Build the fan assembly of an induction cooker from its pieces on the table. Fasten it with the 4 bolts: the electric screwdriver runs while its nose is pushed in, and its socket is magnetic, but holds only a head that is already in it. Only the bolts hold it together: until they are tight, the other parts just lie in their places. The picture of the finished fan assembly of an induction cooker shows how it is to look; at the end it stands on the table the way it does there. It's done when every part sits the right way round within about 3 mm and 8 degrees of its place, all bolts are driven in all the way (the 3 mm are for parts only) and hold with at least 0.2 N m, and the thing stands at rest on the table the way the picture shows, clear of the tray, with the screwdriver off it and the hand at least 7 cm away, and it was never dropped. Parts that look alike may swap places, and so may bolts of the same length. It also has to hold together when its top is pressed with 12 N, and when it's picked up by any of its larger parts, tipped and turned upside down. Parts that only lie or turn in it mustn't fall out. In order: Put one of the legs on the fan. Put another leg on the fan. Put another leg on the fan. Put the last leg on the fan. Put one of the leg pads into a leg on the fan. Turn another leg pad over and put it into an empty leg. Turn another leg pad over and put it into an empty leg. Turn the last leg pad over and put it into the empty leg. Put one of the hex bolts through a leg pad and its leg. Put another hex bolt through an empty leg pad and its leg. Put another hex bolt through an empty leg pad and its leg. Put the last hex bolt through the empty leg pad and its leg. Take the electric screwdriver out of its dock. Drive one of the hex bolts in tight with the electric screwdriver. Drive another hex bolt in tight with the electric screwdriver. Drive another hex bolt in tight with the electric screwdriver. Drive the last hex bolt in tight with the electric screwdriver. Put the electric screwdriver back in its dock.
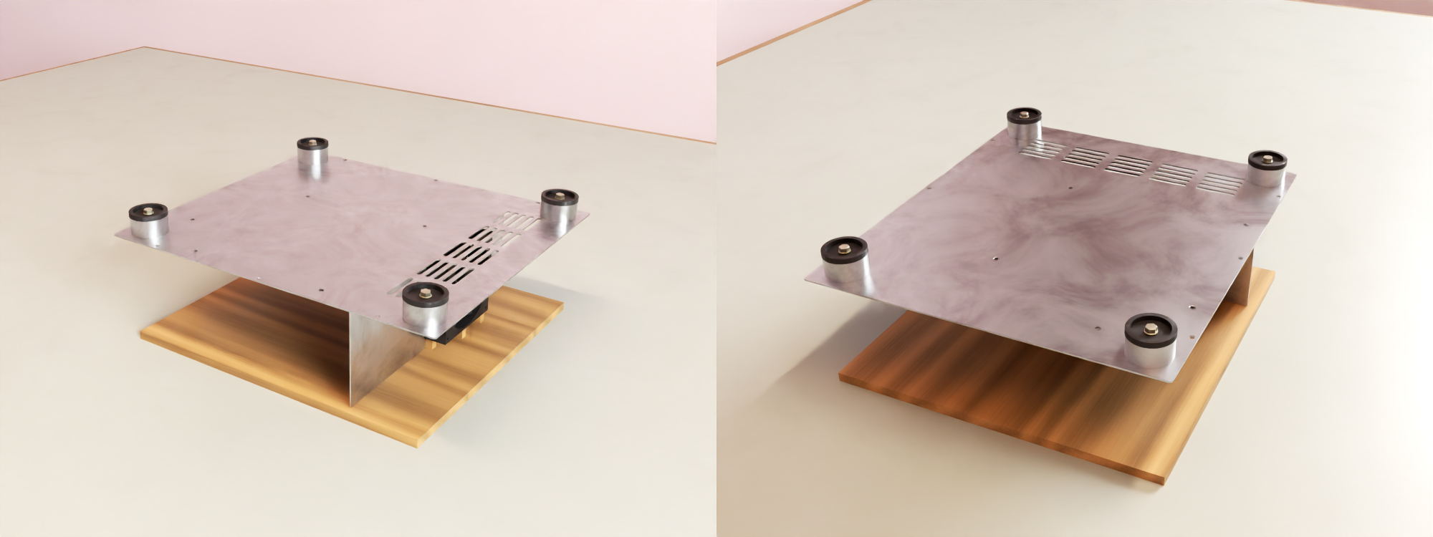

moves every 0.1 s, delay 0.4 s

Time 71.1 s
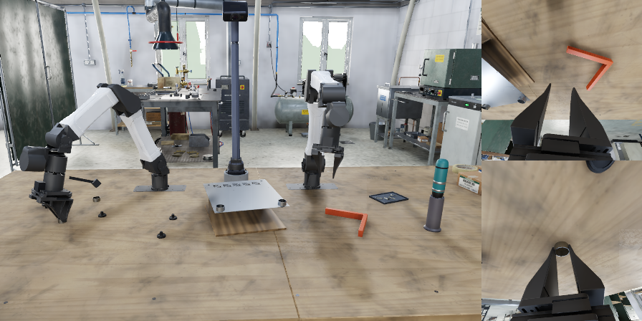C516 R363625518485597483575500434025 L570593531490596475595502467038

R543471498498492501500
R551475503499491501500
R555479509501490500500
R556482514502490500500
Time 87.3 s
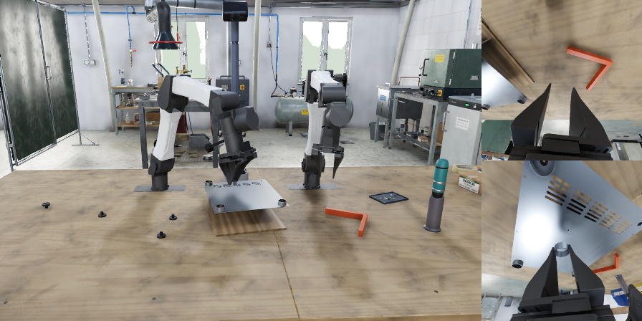C516 R496598533520597486563498578025 L570593531490596475595502467038

R524503534500490501500
R515510525501493502500
R509512516500496501500
R505511507499498499500
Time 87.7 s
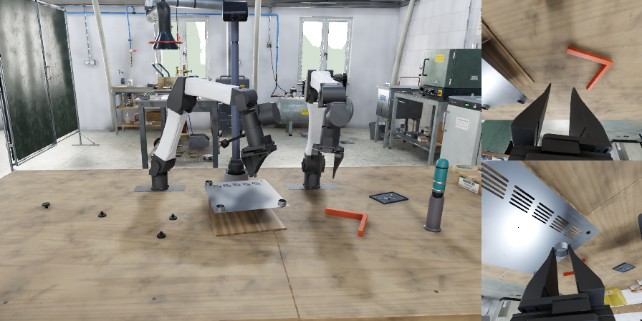C516 R511597549523597491546498589025 L570593531490596475595502467038

R502509503
R500503502500500499500
R500498500
hold
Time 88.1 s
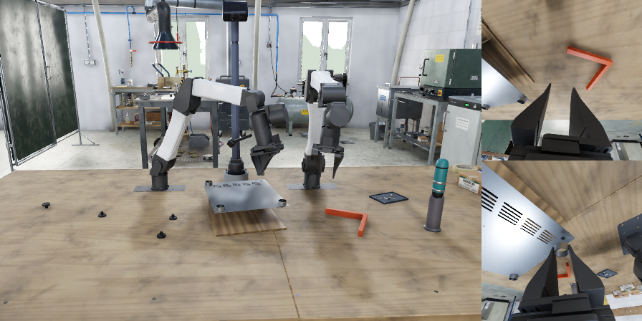C516 R517600558524597493537498593025 L570593531490596475595502467038

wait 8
R500499500500501499500
R500504501500503499500
R501507502501504499500
R501507500501504499500
R502505501500503499500
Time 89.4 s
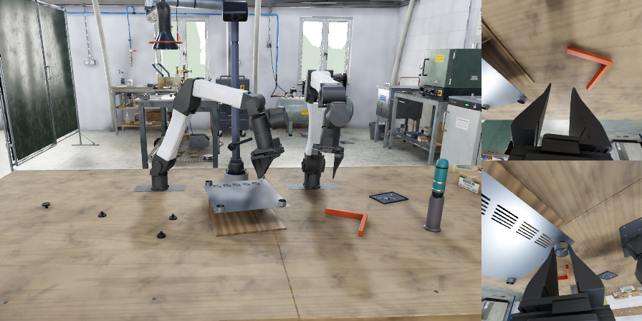C516 R517602558523597493537498593025 L570593531490596475595502467038

R501504501
R499503499500501500500
hold
hold
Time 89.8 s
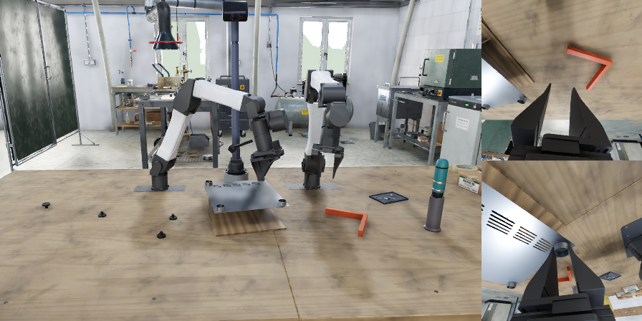C516 R517604559524597493541497591025 L570593531490596475595502467038

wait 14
R499502500500500500517
hold
hold
hold
R499498499
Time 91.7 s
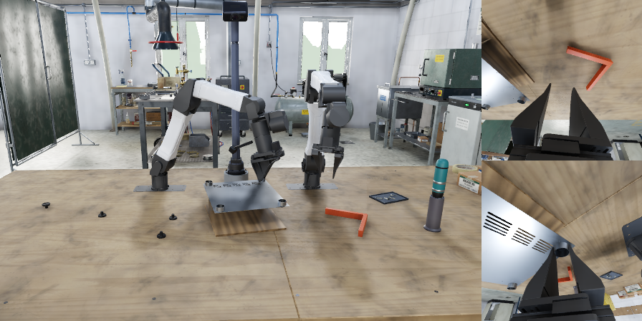C516 R518605558524597493542496591034 L570593531490596475595502467038

R499488497
R496478491499502499500
R491474483498504498500
R480479473498507499500
R469485465499511499500
R462489460499513499500
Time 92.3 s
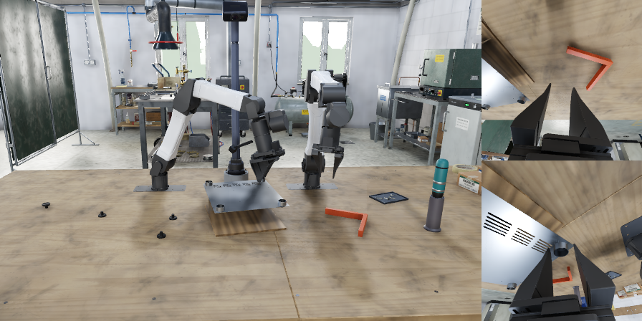C516 R517602558523597493542496591042 L570593531490596475595502467038

R455492461499514499500
R453494464499514500500
R451496467499515500500
R449497470500515500500
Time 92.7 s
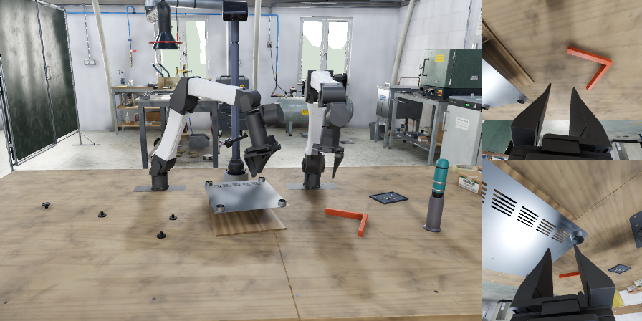C516 R509597547523597490552496585042 L570593531490596475595502467038

R447496474500515500500
R446495476499515500500
R445495479499516500500
R445497481500516500500
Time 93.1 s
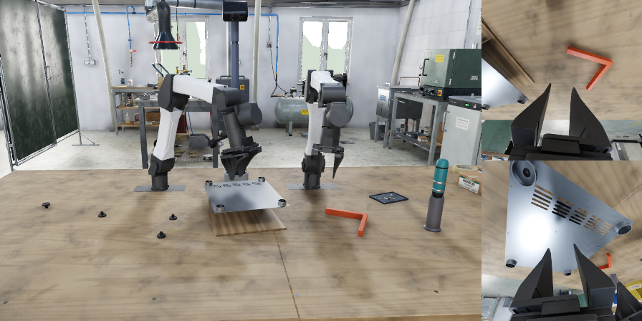C516 R491596533520597485569497573042 L570593531490596475595502467038

R445500481500516500500
R444502481500516500500
R445503482499517499500
R444503484499517499504
